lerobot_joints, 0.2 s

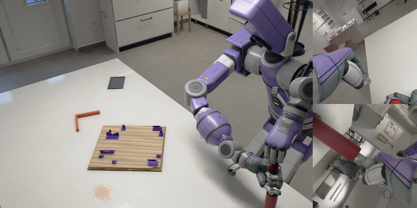R joints 107 -3 -106 79 46 20 -59, 436 343 170, 51 86 0, -86 51 -1, 0, tips 35 62 104, 20 37 67, 6 36 66, -10 34 61. L joints 152 78 -92 120 78 -90 55, 471 331 319, 0 0 -100, -97 -25 0, 5, tips 15 -32 124, 15 -62 125, 7 -44 74, -10 -41 66. Torso joints 358. Base. Camera 1095 759 983, -42 -73 -55, -85 53 -6
{"right_j1.pos": 107.3, "right_j2.pos": -2.9, "right_j3.pos": -105.9, "right_j4.pos": 79.0, "right_j5.pos": 45.8, "right_j6.pos": 20.1, "right_j7.pos": -59.0, "right_grip.pos": 0, "right_thumb_x.pos": 34.6, "right_thumb_y.pos": 61.9, "right_thumb_z.pos": 103.7, "right_index_x.pos": 19.9, "right_index_y.pos": 36.5, "right_index_z.pos": 66.9, "right_middle_x.pos": 5.5, "right_middle_y.pos": 35.8, "right_middle_z.pos": 66.4, "right_ring_x.pos": -9.6, "right_ring_y.pos": 33.8, "right_ring_z.pos": 60.5, "left_j1.pos": 151.7, "left_j2.pos": 78.0, "left_j3.pos": -92.4, "left_j4.pos": 120.4, "left_j5.pos": 78.4, "left_j6.pos": -89.5, "left_j7.pos": 55.0, "left_grip.pos": 6, "left_thumb_x.pos": 15.0, "left_thumb_y.pos": -32.3, "left_thumb_z.pos": 124.2, "left_index_x.pos": 15.4, "left_index_y.pos": -61.6, "left_index_z.pos": 125.1, "left_middle_x.pos": 6.7, "left_middle_y.pos": -43.8, "left_middle_z.pos": 74.0, "left_ring_x.pos": -9.8, "left_ring_y.pos": -40.5, "left_ring_z.pos": 66.2, "t1.pos": 357.9, "forward.pos": 0.0, "left.pos": 0.0, "turn_left.pos": 0.0}

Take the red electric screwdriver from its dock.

{"right_j1.pos": 110.5, "right_j2.pos": -1.6, "right_j3.pos": -102.6, "right_j4.pos": 82.5, "right_j5.pos": 41.7, "right_j6.pos": 16.6, "right_j7.pos": -52.4, "right_grip.pos": 0, "right_thumb_x.pos": 34.5, "right_thumb_y.pos": 64.5, "right_thumb_z.pos": 102.0, "right_index_x.pos": 20.1, "right_index_y.pos": 44.7, "right_index_z.pos": 59.0, "right_middle_x.pos": 5.5, "right_middle_y.pos": 43.2, "right_middle_z.pos": 59.4, "right_ring_x.pos": -10.4, "right_ring_y.pos": 42.2, "right_ring_z.pos": 53.6, "left_j1.pos": 151.8, "left_j2.pos": 77.9, "left_j3.pos": -92.2, "left_j4.pos": 120.4, "left_j5.pos": 78.5, "left_j6.pos": -89.8, "left_j7.pos": 55.0, "left_grip.pos": 6, "left_thumb_x.pos": 15.2, "left_thumb_y.pos": -31.6, "left_thumb_z.pos": 124.1, "left_index_x.pos": 15.4, "left_index_y.pos": -61.6, "left_index_z.pos": 125.1, "left_middle_x.pos": 6.7, "left_middle_y.pos": -43.7, "left_middle_z.pos": 74.0, "left_ring_x.pos": -9.8, "left_ring_y.pos": -40.6, "left_ring_z.pos": 65.7, "t1.pos": 356.8, "forward.pos": 0.0, "left.pos": 0.1, "turn_left.pos": 0.0}
